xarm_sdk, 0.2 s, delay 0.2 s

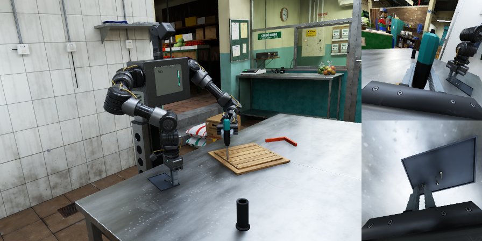R 516 -355 15, 1 1 -100, -96 28 0, 13. L 586 -47 163, 57 -82 -1, -82 -57 0, 32. Base. Camera 1369 -1083 588, -71 66 -25, 69 72 -7
right.set_servo_cartesian([516.2, -354.9, 15.1, -179.8, 0.4, -106.4])
right.set_gripper_position(100)
left.set_servo_cartesian([585.9, -47.2, 163.0, -151.8, -89.6, -83.2])
left.set_gripper_position(247)
base.move(0.0, 0.0, 0.0)

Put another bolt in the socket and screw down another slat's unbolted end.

right.set_servo_cartesian([517.3, -355.5, 13.9, -179.8, 0.4, -106.5])
right.set_gripper_position(44)
left.set_servo_cartesian([586.1, -48.3, 157.0, -167.4, -89.6, -67.6])
left.set_gripper_position(3)
